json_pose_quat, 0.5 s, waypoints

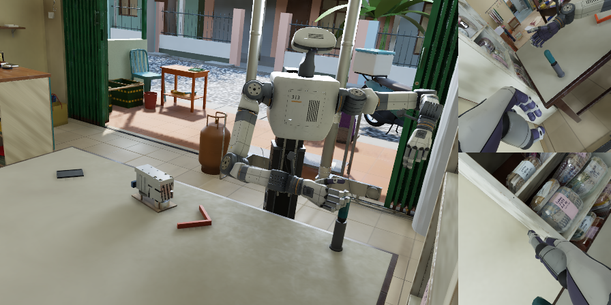R 609 64 248, -17 99 -1, 99 17 3, 0, tips 65 95 80, 23 80 105, 5 84 111, -13 78 106, -32 68 91. L 401 369 283, 0 0 -100, -82 57 0, 16, tips 15 -31 124, 23 -62 125, 6 -62 125, -10 -40 66, -21 -39 60. Base. Camera 1807 -383 778, -94 4 -34, 1 100 9
{"right": {"position": [0.609, 0.064, 0.248], "rotation": [0.532, -0.451, -0.549, -0.461], "gripper": 0.000, "thumb": [0.065, 0.095, 0.080], "index": [0.023, 0.080, 0.105], "middle": [0.005, 0.084, 0.111], "ring": [-0.013, 0.078, 0.106], "little": [-0.032, 0.068, 0.091]}, "left": {"position": [0.401, 0.369, 0.283], "rotation": [0.001, 0.461, -0.887, -0.002], "gripper": 0.016, "thumb": [0.015, -0.031, 0.124], "index": [0.023, -0.062, 0.125], "middle": [0.006, -0.062, 0.125], "ring": [-0.010, -0.040, 0.066], "little": [-0.021, -0.039, 0.060]}, "base": [0.000, 0.000, 0.000]}

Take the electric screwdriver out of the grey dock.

{"right": {"position": [0.618, 0.086, 0.199], "rotation": [0.525, -0.464, -0.536, -0.471], "index": [0.022, 0.080, 0.105], "ring": [-0.013, 0.078, 0.105]}, "left": {"thumb": [0.015, -0.030, 0.124]}}
